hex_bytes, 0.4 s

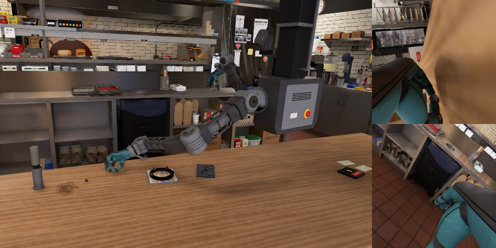R 197 250 1878, 0 100 0, -53 0 85, 96, tips 15 -12 123, 21 106 124, 4 106 125, -13 107 122. L -370 613 1261, -35 54 -76, 92 2 -40, 4, tips 17 -33 106, 18 -59 108, 6 -45 63, -10 -43 55. Base. Camera 623, 1 27 96, 100 -3 0

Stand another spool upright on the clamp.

8008008008008008000008008008008008008008008008008008008008297FA821800800800FED800800800800800800800800800800800800800800800
